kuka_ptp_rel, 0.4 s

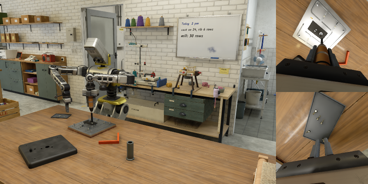R joints 100 37 -120 116 86 -65 -74, 371 -135 47, 1 1 -100, -47 -88 -1, 15. L joints 96 51 -89 96 94 -96 66, 468 256 188, 0 0 -100, -36 93 0, 35. Torso joints 352. Base. Camera 1592 1381 666, -82 -52 -24, -54 84 0

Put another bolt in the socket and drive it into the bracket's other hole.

R: PTP_REL {A1 -0.90, A2 -0.37, A3 -0.65, A4 -0.60, A5 -0.79, A6 0.86, A7 0.17}
L: PTP_REL {A1 1.79, A2 -0.01, A3 -2.54, A4 0.02, A5 0.99, A6 1.23, A7 -0.07}
L: GRIP(0.0)
